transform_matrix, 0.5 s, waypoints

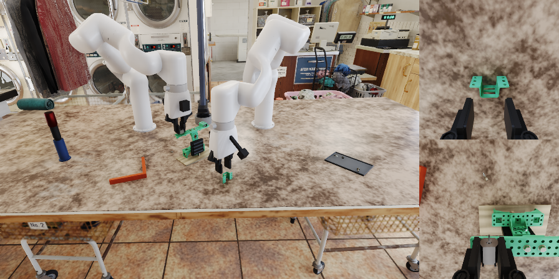R 401 -80 151, -2 -3 -100, -64 77 -1, 19. L 550 88 62, 0 0 -100, 65 -76 0, 36. Camera 1271 55 525, -89 -2 -45, 0 100 -3
right matrix: -0.770 -0.638 -0.022 0.401 -0.637 0.770 -0.032 -0.080 0.037 -0.010 -0.999 0.151; gripper: 0.019
left matrix: 0.756 0.655 -0.001 0.550 0.655 -0.756 0.002 0.088 0.000 -0.002 -1.000 0.062; gripper: 0.036

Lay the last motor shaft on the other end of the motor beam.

right matrix: -0.770 -0.638 -0.022 0.401 -0.637 0.770 -0.032 -0.080 0.037 -0.010 -0.999 0.148; gripper: 0.000
